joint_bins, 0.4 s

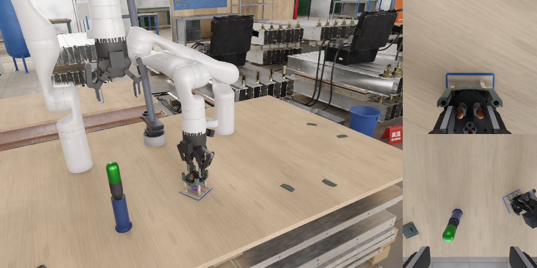R joints -12 12 -41 84 8 87 151, 415 -198 372, 0 0 -100, 0 100 0, 85. L joints 82 66 83 98 -66 81 -106, 422 10 85, -1 0 -100, 89 46 -1, 36. Camera 1184 -330 605, -82 39 -43, 45 89 -3

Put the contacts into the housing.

128 128 128 128 128 128 128 255 128 128 128 128 129 129 128 137
